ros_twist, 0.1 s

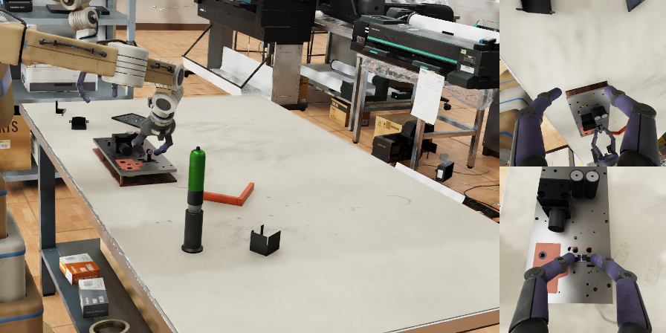R 482 -33 827, 3 57 -82, 100 -4 1, 24, tips 0 -20 146, 0 20 147. L 437 311 902, 17 -24 -96, 97 -13 20, 68, tips 0 43 146, 0 -42 147. Base. Camera -152 -1813 1457, 44 83 -33, 89 -44 8

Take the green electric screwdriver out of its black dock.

right_twist: {linear: {x: -0.004, y: 0.001, z: 0.006}, angular: {x: 0.00, y: 0.00, z: 0.00}}
right_gripper: {position: 0.024}
right_thumb: {thumb_x: 0.000, thumb_y: 0.000, thumb_z: 0.000}
right_index: {index_x: 0.000, index_y: 0.000, index_z: 0.000}
left_twist: {linear: {x: 0.000, y: 0.000, z: 0.000}, angular: {x: 0.00, y: 0.00, z: 0.00}}
left_gripper: {position: 0.068}
left_thumb: {thumb_x: 0.000, thumb_y: 0.000, thumb_z: 0.000}
left_index: {index_x: 0.000, index_y: 0.000, index_z: 0.000}
cmd_vel: {linear: {x: 0.000, y: 0.000}, angular: {z: 0.00}}
